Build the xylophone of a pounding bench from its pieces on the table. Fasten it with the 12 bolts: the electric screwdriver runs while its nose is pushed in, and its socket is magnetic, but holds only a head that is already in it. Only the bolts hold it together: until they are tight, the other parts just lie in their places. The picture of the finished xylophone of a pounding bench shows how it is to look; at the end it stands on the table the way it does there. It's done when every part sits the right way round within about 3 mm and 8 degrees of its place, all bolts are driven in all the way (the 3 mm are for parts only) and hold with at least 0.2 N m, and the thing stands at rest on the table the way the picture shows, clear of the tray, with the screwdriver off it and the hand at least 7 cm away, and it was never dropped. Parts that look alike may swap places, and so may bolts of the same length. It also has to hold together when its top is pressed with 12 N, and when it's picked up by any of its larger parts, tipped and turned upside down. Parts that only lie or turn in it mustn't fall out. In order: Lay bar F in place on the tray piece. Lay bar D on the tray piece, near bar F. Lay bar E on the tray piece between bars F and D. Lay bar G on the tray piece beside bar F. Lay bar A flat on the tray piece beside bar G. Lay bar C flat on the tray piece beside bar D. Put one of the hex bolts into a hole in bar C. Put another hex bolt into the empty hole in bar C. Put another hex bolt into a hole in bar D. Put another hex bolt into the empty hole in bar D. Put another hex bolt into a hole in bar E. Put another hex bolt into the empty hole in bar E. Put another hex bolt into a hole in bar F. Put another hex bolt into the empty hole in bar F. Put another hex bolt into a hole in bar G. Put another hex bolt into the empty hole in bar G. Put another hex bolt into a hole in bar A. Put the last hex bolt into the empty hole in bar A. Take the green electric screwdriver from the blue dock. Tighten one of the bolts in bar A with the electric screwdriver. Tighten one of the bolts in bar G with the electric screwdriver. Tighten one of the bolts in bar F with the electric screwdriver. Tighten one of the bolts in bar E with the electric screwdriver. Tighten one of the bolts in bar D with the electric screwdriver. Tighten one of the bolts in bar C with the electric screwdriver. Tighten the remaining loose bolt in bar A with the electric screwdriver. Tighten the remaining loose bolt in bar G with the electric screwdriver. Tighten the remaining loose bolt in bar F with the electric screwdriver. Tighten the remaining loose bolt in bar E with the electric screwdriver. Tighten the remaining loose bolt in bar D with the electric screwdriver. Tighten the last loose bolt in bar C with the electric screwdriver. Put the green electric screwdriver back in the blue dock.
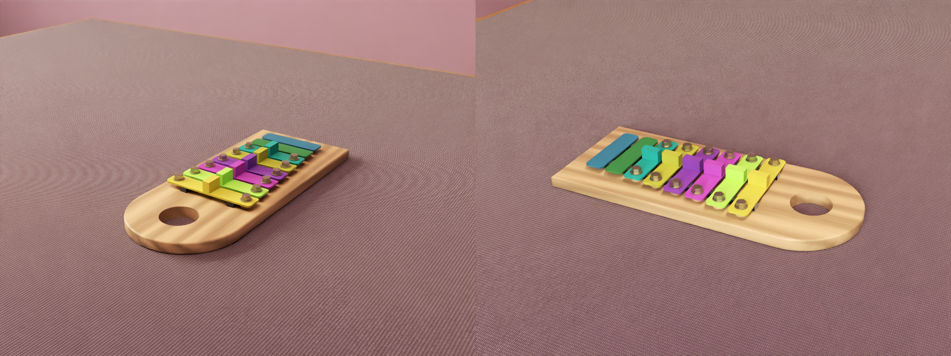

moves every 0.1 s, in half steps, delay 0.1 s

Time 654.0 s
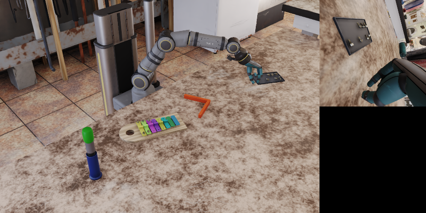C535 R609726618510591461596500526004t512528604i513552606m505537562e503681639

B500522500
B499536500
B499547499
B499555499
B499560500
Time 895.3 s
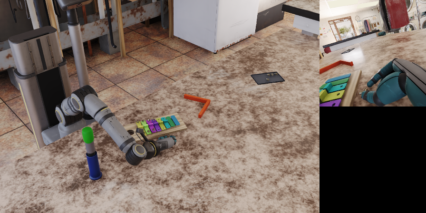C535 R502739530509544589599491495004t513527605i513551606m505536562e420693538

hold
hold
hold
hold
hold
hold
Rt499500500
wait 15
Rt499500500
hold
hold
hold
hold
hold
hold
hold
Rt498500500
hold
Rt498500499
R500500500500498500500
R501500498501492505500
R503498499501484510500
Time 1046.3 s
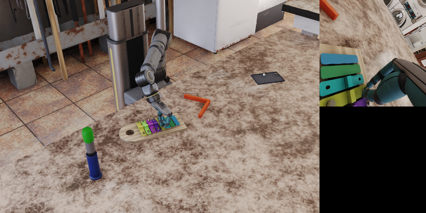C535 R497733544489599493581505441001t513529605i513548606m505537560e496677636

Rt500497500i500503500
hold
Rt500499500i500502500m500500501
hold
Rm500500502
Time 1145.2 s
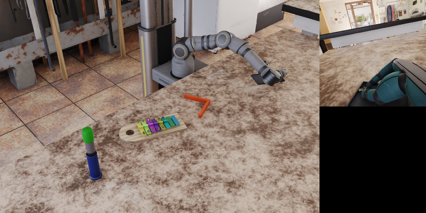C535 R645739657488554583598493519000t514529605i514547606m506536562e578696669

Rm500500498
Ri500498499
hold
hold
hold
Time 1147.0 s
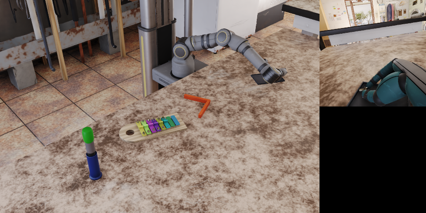C535 R645738657489560579598494518001t513529604i514548606m506536560e578693671

R499484506456504499500
R499484506453502497500t501502500
R497486505453502497500
R497488505452500495500
R497490505453500493500
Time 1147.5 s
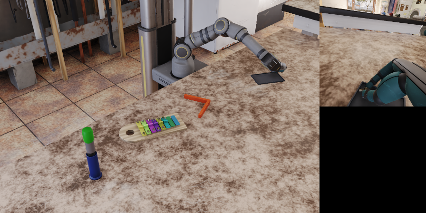C535 R645736657492582557598498517000t513529605i514548606m506536560e577683682

R497492505454500491500
R497492505454500491500
R497492505454500491500e474464559
R497494505456500492500
R497496505460500493500
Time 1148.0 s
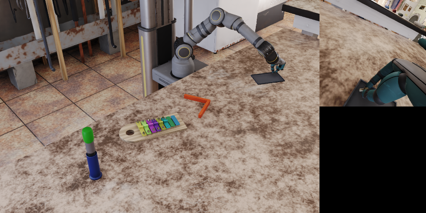C535 R645736658497596527598498518000t513529605i514548606m506536560e572674693

R498500503473500495500
R498502503483500497500
R500504504
R498506503
R499506502
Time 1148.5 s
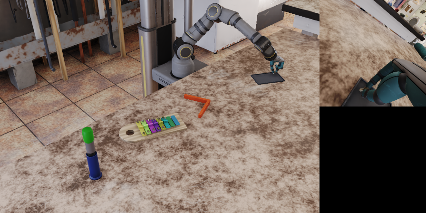C535 R645736658500599512598498518000t513529605i514548606m506536560e568670700

hold
Ri500498499
hold
hold
hold
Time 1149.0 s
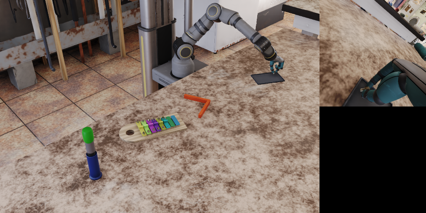C535 R645736658500599512598498518001t513529605i513548606m506536560e568670700

hold
hold
hold
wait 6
R498500499
R498498499
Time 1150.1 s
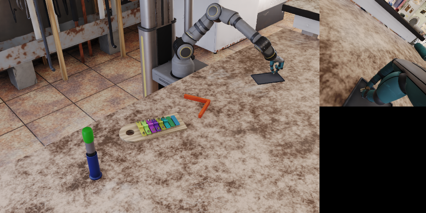C535 R645736658500599512598498518001t513529605i513549606m506536560e568670700

R498494496
R498488496
R493482491500504500500
R487476490500510500500
R477474484500516500500
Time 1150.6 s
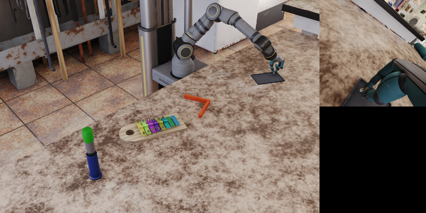C535 R645735658500599512598498518001t513529605i513548605m506536560e568670700

R468474476500522500500
R459476471502528501500e469476512
R452482464500534500500
R447486459500538500500
R445490455500540500500
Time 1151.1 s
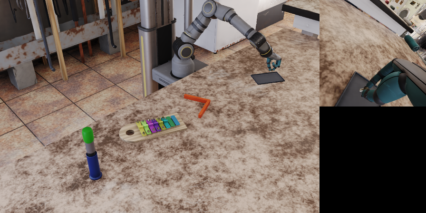C535 R637730653502599511600498499000t513529605i513548605m506536560e560664703

R443490454500542500500
R441490455500542500500e461480511
R441490458500542500500
R442488456500542500500
R442488456502542501500
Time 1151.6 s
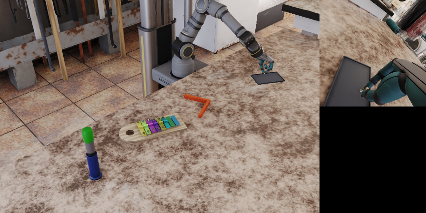C535 R626728644506599510595498470000t513529605i513548605m506536560e552660705

R442490456502542501500
R442492456500542500500
R444492457499542502500e497504528
R442490456499542502500
R442490456500542500500
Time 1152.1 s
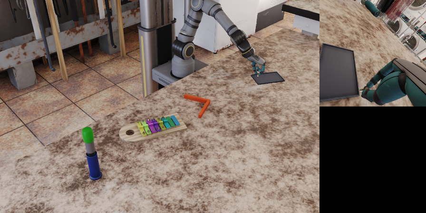C535 R614726635508599509582498443000t513529605i513548605m506536560e549659709

R443490454500540500500
R442490453500540500500
R438492451499538502500
R435494449499536502500
R431496447500534500500
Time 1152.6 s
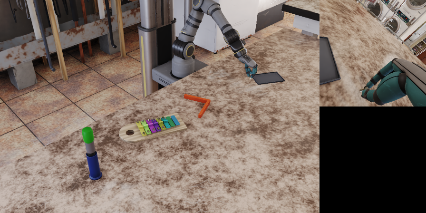C535 R603724626510599506563498422000t513529605i513548605m506536560e552661713

R428498445500532500500
R426498444500530500500
R425498441500530500500
R425500441500528500500
R425500441500528500500
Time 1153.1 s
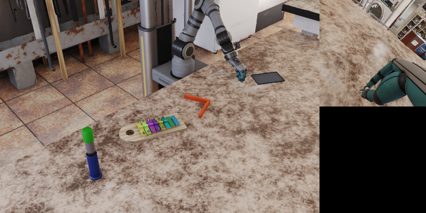C535 R589723616512599504546498411000t513529605i513548605m506536560e553661711

R425500441499528502500
R425500441499528502500
R425500441499528502500
R424500443500528500500e512502461
R423498442500528500500
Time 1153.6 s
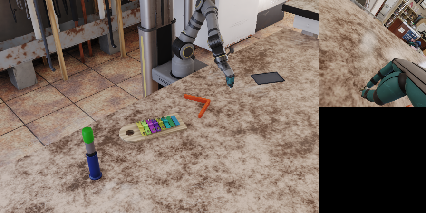C535 R573723603512599501526498403000t513529605i513548605m506536560e554661702

R423500442500528500500
R424500440500528500500
R424500440500528500500
R424500440499528502500
R425502441499528502500
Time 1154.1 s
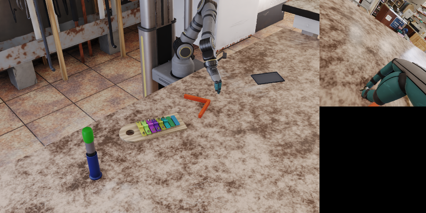C535 R557723591512599499507499400000t513529605i513548605m506536560e556662692

R425502441499524502500
R425502441500522500500
R425502441500516500500e496516437
R424506443498512499500
R425506441
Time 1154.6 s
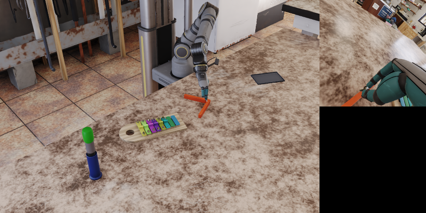C535 R542724579511599498491499400000t513529605i513548605m506536560e555665680

R425508441498504499500
R425508441
R424508443
R423506442e472532430
R422506444
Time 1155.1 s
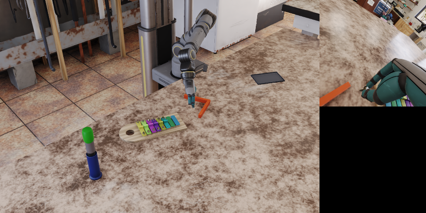C535 R528726569512599497489499401000t513529605i513548605m506536560e551668668

R423506445
R424508443
R424508443
R427508442
R433506448
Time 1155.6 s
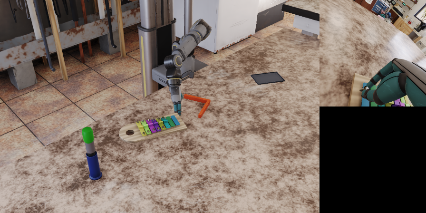C535 R511727556512599497489499401000t513529605i513548605m506536560e541677652

R442504453
R454504463
R465502472
R478502482
hold
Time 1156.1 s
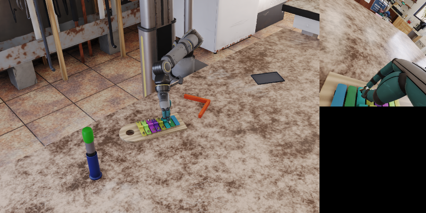C535 R501728548512599497489499401000t513529605i513548605m506536560e532684644

hold
hold
hold
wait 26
R500502500501500498500
R498506499500500496500
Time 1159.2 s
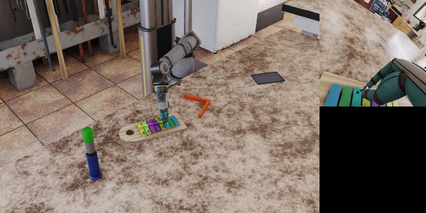C535 R500728547512599497489498401000t513529605i513548605m506536560e531685644

R498508499501500494500
R498510499500500493500
R498512499500500493500
R497512501500500493500
R497510501
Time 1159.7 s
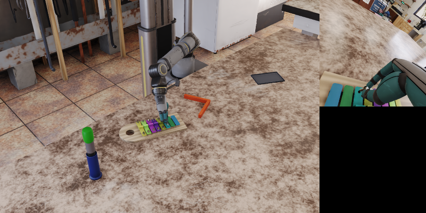C535 R500730547516599497489499401000t513529605i513548605m506536560e530685643

R498508499
hold
R498504499
R497502501
hold
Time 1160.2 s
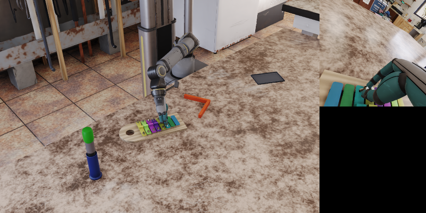C535 R499732547518598497489499401000t513529605i513548605m506536560e529686643

R499500502501500503500
R500498500500500507500
R504498500501500517500
R507498500504500528500
R513498498505500538500
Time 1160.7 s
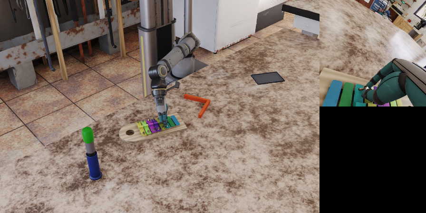C535 R499732547510599498489499401000t514529605i513547605m506536560e531686643

R514498499505500543500e555512502
R515498498505500543500
R515500498505500543500
R515500498504500540500
R514502499503500537500
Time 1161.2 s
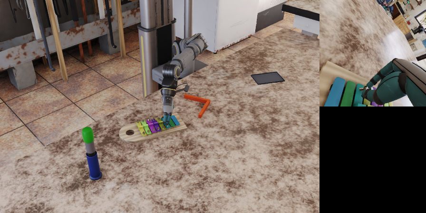C535 R501732547484599501489500401000t514529605i513547605m506536560e539688644

R510500499502500527500
Rt500502499
hold
hold
hold
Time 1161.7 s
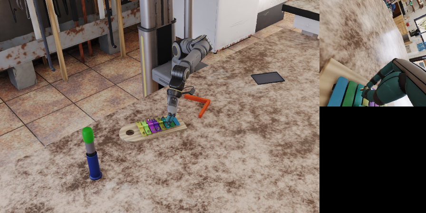C535 R502732547470595502489499401000t514529604i513547605m506536560e545690644

hold
hold
hold
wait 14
R499500502498500496500
R499502502495500492500
